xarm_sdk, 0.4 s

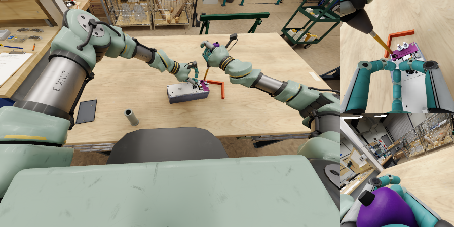R 656 -191 241, 86 50 -2, 22 -40 -89, 10, tips 0 -1 138, -14 -8 56, 18 -12 85. L 569 -175 103, 11 -80 -59, -98 -19 7, 8, tips 0 12 132, 10 -6 133, -10 -6 132. Base. Camera 93 -6 571, 49 -2 -87, -5 -100 0
right.set_servo_cartesian([655.7, -191.2, 240.7, -91.0, -27.3, -59.4])
right.set_gripper_position(57)
right.move_thumb(0.0, -0.6, 138.3)
right.move_index(-13.7, -8.2, 56.5)
right.move_middle(18.2, -12.0, 84.5)
left.set_servo_cartesian([569.5, -175.2, 103.1, 173.2, -53.4, -73.6])
left.set_gripper_position(46)
left.move_thumb(0.0, 12.2, 132.5)
left.move_index(10.1, -6.1, 132.8)
left.move_middle(-9.9, -5.8, 132.2)
base.move(0.0, 0.0, 0.0)

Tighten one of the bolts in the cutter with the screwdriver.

right.set_servo_cartesian([657.5, -190.3, 237.6, -91.5, -27.3, -59.2])
right.set_gripper_position(0)
right.move_thumb(0.0, 1.6, 136.8)
right.move_index(11.3, 11.9, 19.5)
right.move_middle(-22.6, 2.0, 21.1)
left.set_servo_cartesian([569.2, -175.2, 103.3, 173.2, -53.4, -73.6])
left.move_thumb(0.0, 11.8, 132.4)
left.move_index(10.1, -6.2, 132.7)
left.move_middle(-9.4, -5.5, 132.2)
base.move(0.1, -0.1, 0.0)
